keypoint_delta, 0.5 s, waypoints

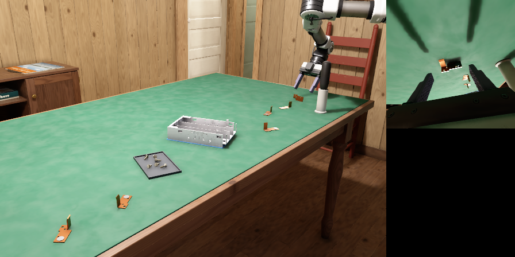R 521 409 1642, -47 81 -35, 60 0 -80, 78. Base. Camera 1224, 0 35 94, 100 0 0

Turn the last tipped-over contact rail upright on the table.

R481535485505501494496501505
